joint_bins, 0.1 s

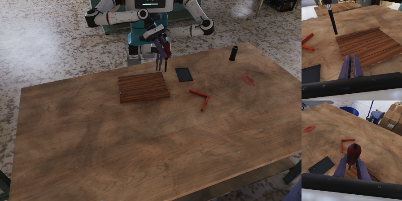R joints 86 24 -81 107 -123 64 -133, 534 67 1008, 53 48 -70, 67 -75 -1, 29. L joints 71 24 -115 128 0 -90 -69, 436 30 840, 81 -18 -56, -17 -98 8, 8. Torso joints 345. Base. Camera 1592 -123 1693, -71 6 -70, 9 100 0

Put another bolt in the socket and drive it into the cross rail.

130 123 128 126 122 137 141 2 125 130 135 130 134 124 135 18 128 128 128 128
